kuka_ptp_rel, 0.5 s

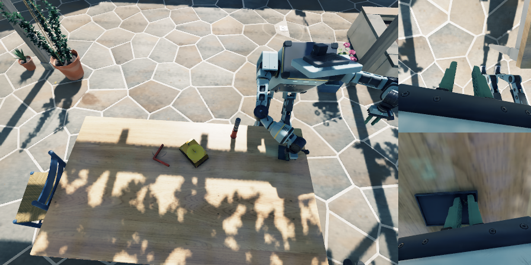R joints 98 10 -75 64 -113 90 140, 598 -56 775, -1 1 -100, 100 2 -1, 13. L joints 120 74 -65 115 96 -107 -152, 441 394 1039, 15 0 -99, -23 -97 -3, 30. Torso joints 375. Base. Camera 1259 -648 2187, -50 -3 -86, -7 100 0

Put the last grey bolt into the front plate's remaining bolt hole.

R: GRIP(0.1)
